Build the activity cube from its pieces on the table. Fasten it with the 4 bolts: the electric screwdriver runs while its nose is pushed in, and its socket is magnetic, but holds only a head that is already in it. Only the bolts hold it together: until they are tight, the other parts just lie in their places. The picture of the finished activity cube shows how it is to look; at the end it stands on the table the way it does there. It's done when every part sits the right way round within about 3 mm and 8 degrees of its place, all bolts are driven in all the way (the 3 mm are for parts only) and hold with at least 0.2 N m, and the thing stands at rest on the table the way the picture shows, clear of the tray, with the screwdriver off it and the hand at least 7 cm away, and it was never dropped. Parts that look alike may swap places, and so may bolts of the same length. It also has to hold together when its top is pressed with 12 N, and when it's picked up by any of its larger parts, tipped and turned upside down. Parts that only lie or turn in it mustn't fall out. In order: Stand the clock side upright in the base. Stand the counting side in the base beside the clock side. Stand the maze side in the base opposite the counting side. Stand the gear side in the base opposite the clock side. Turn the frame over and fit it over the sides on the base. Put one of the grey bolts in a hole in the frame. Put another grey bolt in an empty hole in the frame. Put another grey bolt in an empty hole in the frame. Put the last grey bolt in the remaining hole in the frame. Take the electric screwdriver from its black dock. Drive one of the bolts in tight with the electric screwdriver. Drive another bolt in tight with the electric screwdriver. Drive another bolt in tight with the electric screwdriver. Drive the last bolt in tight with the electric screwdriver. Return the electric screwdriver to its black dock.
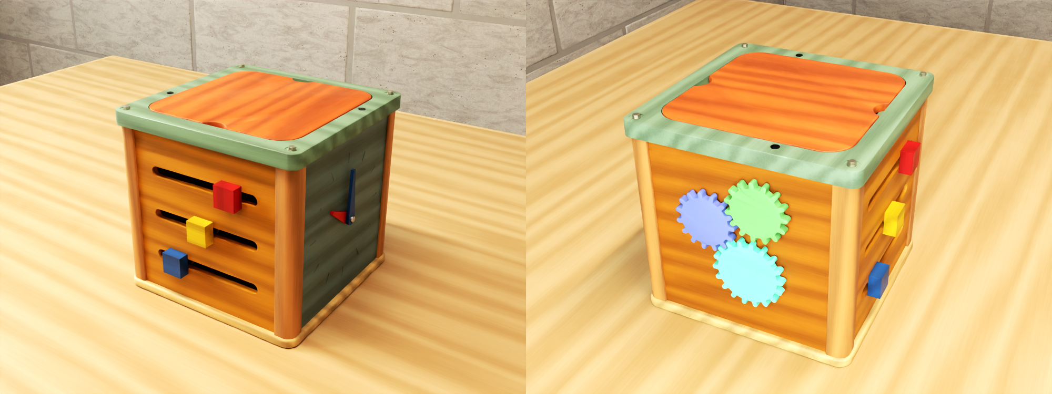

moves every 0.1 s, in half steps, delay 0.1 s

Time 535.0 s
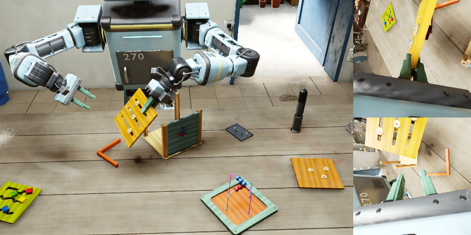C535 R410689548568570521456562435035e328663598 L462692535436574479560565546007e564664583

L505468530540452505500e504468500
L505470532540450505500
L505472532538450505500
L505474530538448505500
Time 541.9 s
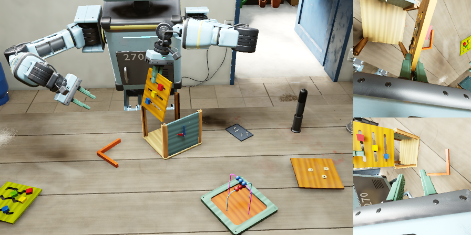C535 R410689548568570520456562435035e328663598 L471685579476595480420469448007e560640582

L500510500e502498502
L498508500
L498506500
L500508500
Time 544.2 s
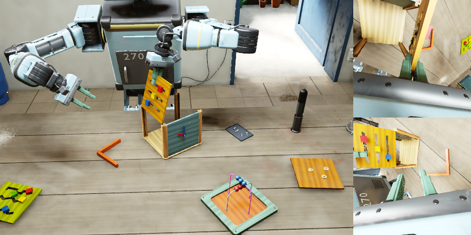C535 R410689548568570520456562435035e328663599 L470687580475595480420468450007e561640582

L504502500
L504502500504502500500
L504502498504502500500
L504502498
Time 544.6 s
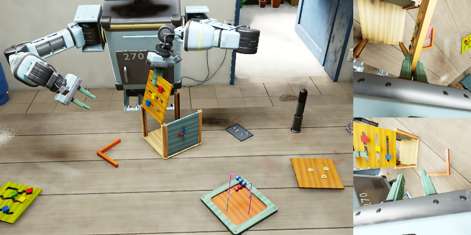C535 R410689548568570520456562435035e328663599 L471688580474595481419468451007e562641583

L504502498502498500500
L504502500
L504500500502496498500
L502500502502496498500
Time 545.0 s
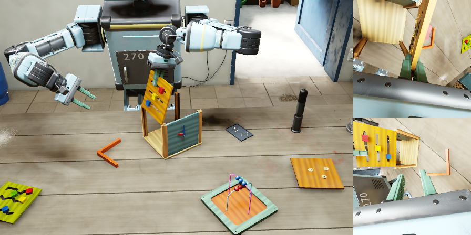C535 R410689548568570520456562435035e328663599 L472688580472594482420467450007e564642583

L500500500502498494500
L496500498504498492500
L494500496506498490500
L494498496506500490500
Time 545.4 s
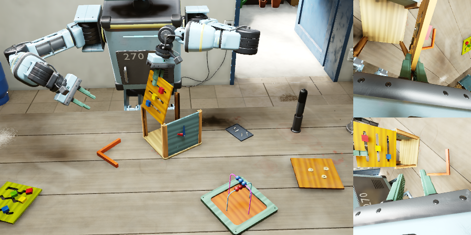C535 R410689548568570520456562435035e328663599 L471688579475595483420470448007e562642582

L494498496506500492500
L494500496504500492500
L494500496504500492500
L494498496506500492500
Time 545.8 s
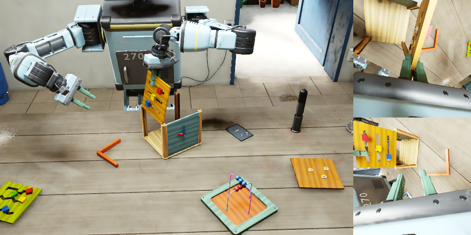C535 R410689548568570521456562435035e328663599 L469688578480597487419476447007e557640580

L494500496506500492500
L494500496504500492500
L494500496504500492500
L494500494504500492500
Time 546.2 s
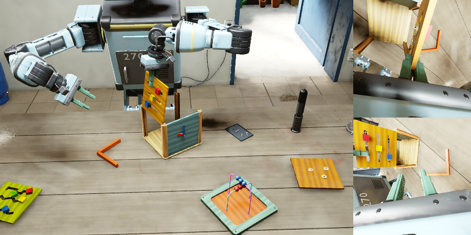C535 R410689548568570521456562435035e328663599 L468687577485598490418482446007e553639578

L492500494504500492500
L492500494504500492500
L492500496504500492500
L492502496504500492500
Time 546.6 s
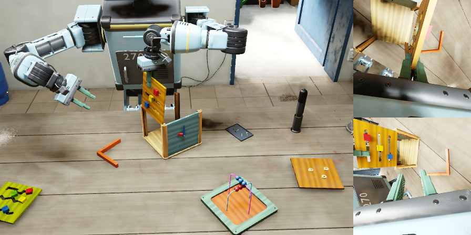C535 R410689548568570521456562435035e328663599 L466687576490599494417489446007e549638576

L492502494504500494500
L494502494504500494500
L492500496504500494500
L492502496504500492500
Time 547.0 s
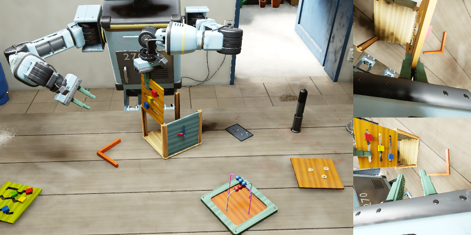C535 R410689548568570520456562435035e328663599 L465688575495600497416495445007e544638575

L494500496
L498500498
hold
hold
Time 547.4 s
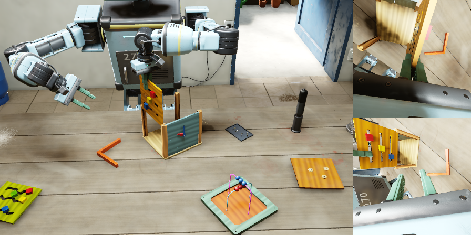C535 R410689548568570520456562435035e328663599 L463688574499600500416499445007e541638574

hold
hold
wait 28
L500504500
L500510500
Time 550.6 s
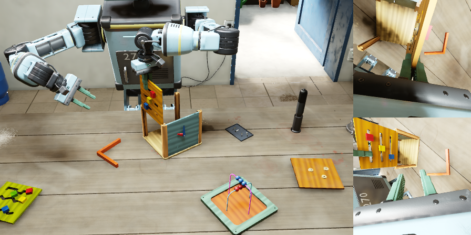C535 R410689548568570520456562435035e328663599 L463688574499600499416499445007e541638574

L500520500
L500530500
L500542502500500498500
L500548502e496520496
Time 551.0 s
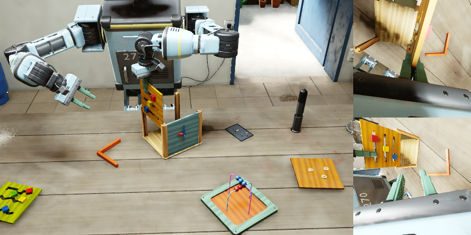C535 R410689548568570520456562435035e328663599 L463694574499600499416499445007e541640574

L500554502
L500556500
L500560500
L502564502
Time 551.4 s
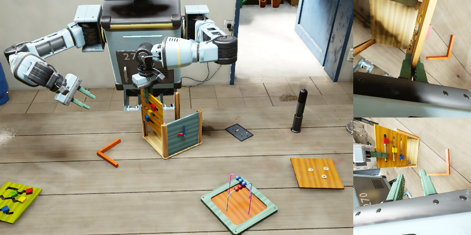C535 R410689548568570520456562435035e328663599 L463706574500600499416499445007e541646573

L502564502
L502564502e496530498
L502558500
L502548500
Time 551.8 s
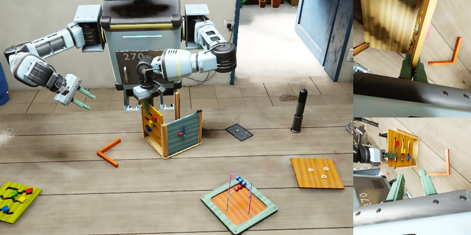C535 R410689548568570521456562435035e328663599 L463720574500600499416499446007e540654572

L502536500
L502524500
L502512498
hold
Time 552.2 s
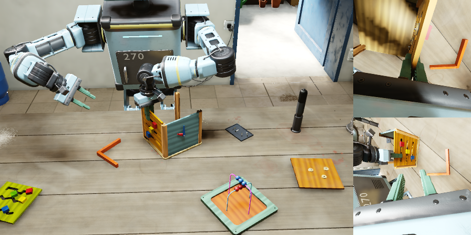C535 R410689548568570520456562435035e328663599 L463727574500600499416499446007e540658572

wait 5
L500500500
L500502500
L500504500
L500508500
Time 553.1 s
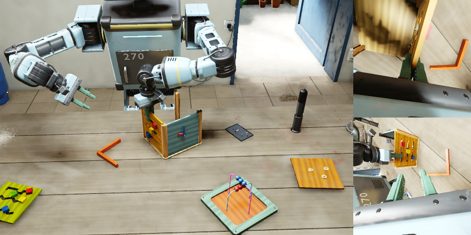C535 R410689548568570520456562435035e328663599 L463728574500600500416500445007e539659572

L500510500
L500508500
L500500500
hold
hold
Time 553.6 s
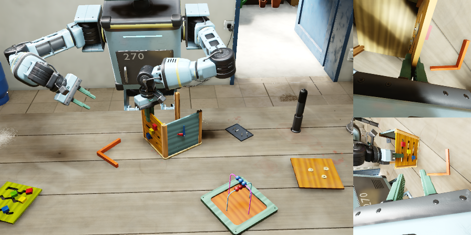C535 R410689548568570520456562435035e328663599 L463729574500600500416500445007e539660572

hold
L500500500500500500500
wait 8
L500500500500500500519
hold
hold
hold
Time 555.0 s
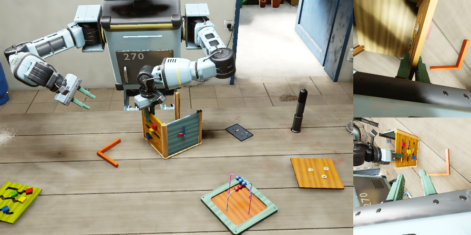C535 R410689548568570520456562435035e328663599 L463729574500600500416500445021e539660572

L500498500
L500494500
L500486500
L500474498
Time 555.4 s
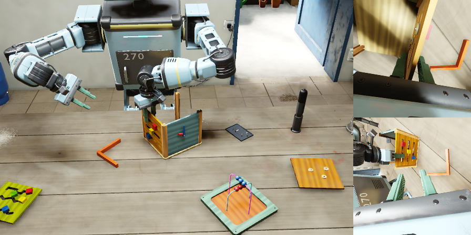C535 R410689548568570520456562435035e328663599 L463728574500600500416500445026e539659572

L500460498
L500446502
L502440502
L500444500
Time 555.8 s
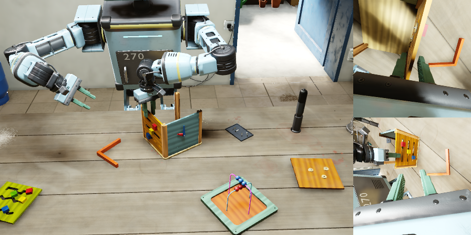C535 R410689548568570520456562435035e328663599 L463720574500600500416500445026e540655572

L500456500
L500470502
L500480500
L500492500
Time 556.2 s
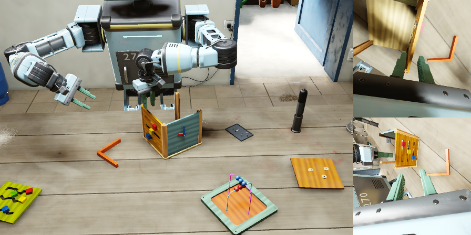C535 R410689548568570520456562435035e328663599 L463710574500600500416500445026e541650572

hold
hold
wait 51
B501497500
B503492500
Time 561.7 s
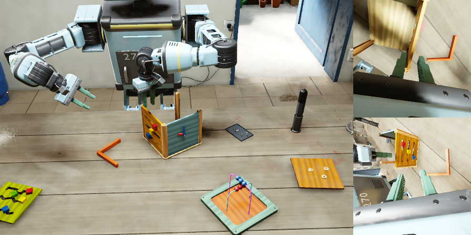C535 R410689548568570520456562435035e328663599 L463709574500600500416500445026e541649572

B505486500
B506480500
B508474500
B509470500
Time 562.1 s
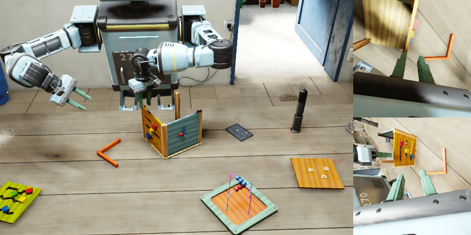C535 R405689546568570520456562435035e322663597 L458709572500600500416499445026e535649570

B510467500
B511466500
B511466500
B510468499
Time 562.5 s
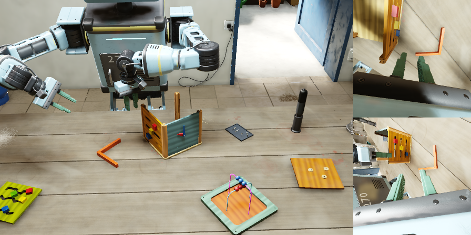C535 R391689542568570520456562435035e308663592 L444709568500600500416500445026e521649566

B509471499
B508474500
B507479500
B505485500
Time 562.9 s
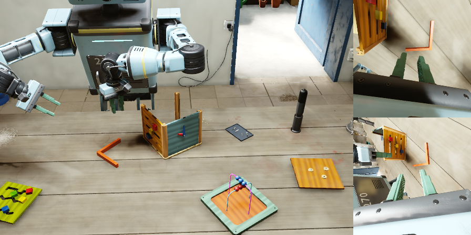C535 R377689537569570520456562435035e295663588 L430709563500600500416500446026e508649561

B503491500
hold
hold
hold
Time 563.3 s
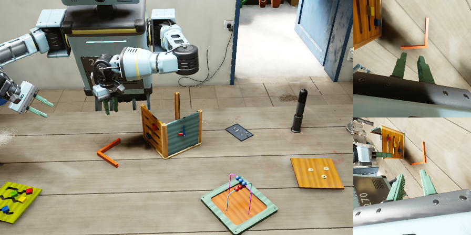C535 R373689536569570520456562435035e290663586 L426709561500600500416500446026e503649559

hold
hold
hold
hold
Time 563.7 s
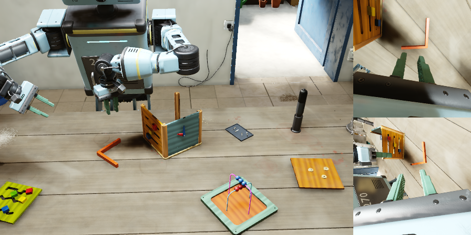C535 R373689536569570520456562435035e291663586 L426709561500600500416500446026e504649560

hold
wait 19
R498504498498498500500 L500498498
R490512492494494504500 L502492496498500504500
R482524480486488508507 L506482492496502510508
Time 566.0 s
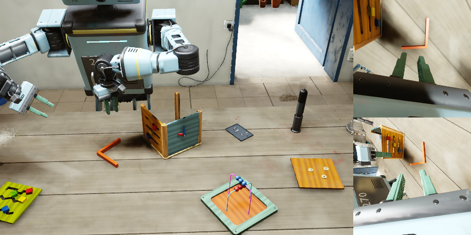C535 R373690535568570520457561434035e291663586 L426708561499600500416499446026e503649560

R475540467478478512500 L512472486494504516500
R465556455470470515500 L518464482492504520500
R455568445464462519500 L520456478489506526500
R447572443464456521500 L521450476487506528500
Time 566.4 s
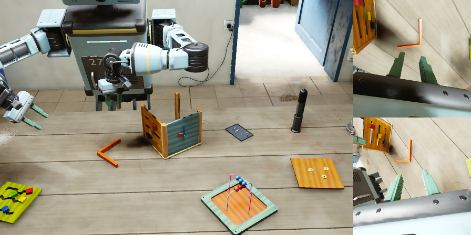C535 R366700527557580518466543417042e293664583 L429702558486599494416485448034e512648562

R445576445463454523500 L519446476487506528500
R445576445465452525500 L519446476487506528500
R443574441469450527500 L519446476487506528500
R443572439471450527500 L521444474485506528500
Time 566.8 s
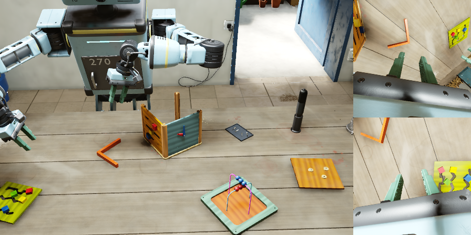C535 R354716515536592512494515401042e299667578 L433690553465593486419462455034e527649570

R445572441475448527500 L523444474485506528500e557502545
R445574445477448528500 L525444475485506530500
R449572445481450528500 L525444477485506528500
R457574451485456524500 L525446477485506528500
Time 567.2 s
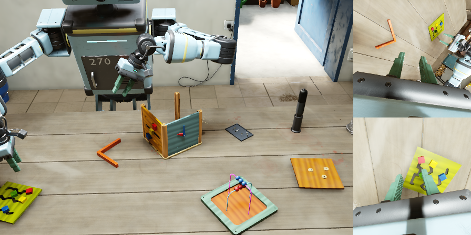C535 R344730504516598506527501404042e306670572 L438679548448583479426444463034e539650580

R467568463490466518500 L523444476485504528500
R477566475492478514500 L520446478485504528500
R490556488494490508500 L516452482487504524500
R498546496498496504500 L514460484490502518500
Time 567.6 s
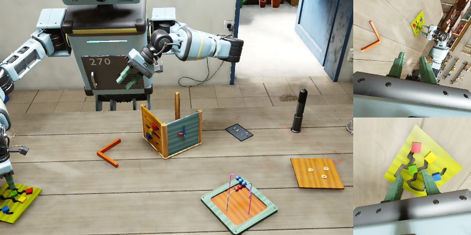C535 R336747495500600500552500415042e315674568 L444665543430565472440424474034e548653589

R500532500 L510470488492502514500
R500520500 L506482494496502508500
hold
hold
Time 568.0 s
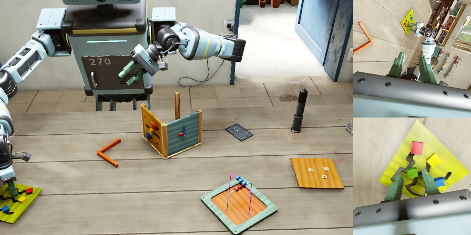C535 R336753495500600500553500415042e317678567 L446660541424558470446418479034e551654593

hold
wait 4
L500500498
hold
L500500500
